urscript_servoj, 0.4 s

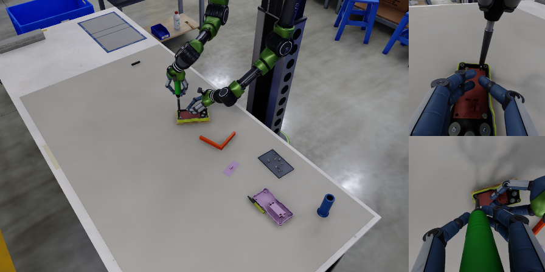R joints -30 16 74 -39 -80 -104, 545 -30 925, -2 -1 -100, -73 68 1, 19, tips 0 -18 145, 12 16 146, -12 20 146. L joints -9 1 57 77 -61 0, 504 12 823, 69 -46 -57, -55 -83 0, 4, tips 0 11 145, 12 -10 146, -12 -10 146. Torso joints 796. Base. Camera 1236 1101 1995, -42 -55 -73, -80 61 0
servoj([-0.5243, 0.2786, 1.2913, -0.6734, -1.4034, -1.8178]) # right
rq_move(217) # right
set_thumb([0.000, -0.018, 0.145]) # right
set_index([0.012, 0.016, 0.146]) # right
set_middle([-0.012, 0.020, 0.146]) # right
servoj([-0.1532, 0.0105, 0.9995, 1.3406, -1.0565, -0.0023]) # left
rq_move(247) # left
set_thumb([0.000, 0.011, 0.145]) # left
set_index([0.012, -0.010, 0.146]) # left
set_middle([-0.012, -0.010, 0.146]) # left
set_torso([0.796])
set_base([0.000, 0.000, 0.0000])

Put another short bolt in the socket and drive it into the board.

servoj([-0.5322, 0.2810, 1.2693, -0.6765, -1.3926, -1.7992]) # right
rq_move(247) # right
set_thumb([0.000, 0.010, 0.131]) # right
set_index([0.012, -0.003, 0.138]) # right
set_middle([-0.012, -0.008, 0.133]) # right
set_index([0.012, -0.009, 0.146]) # left
set_base([0.000, 0.000, 0.0001])
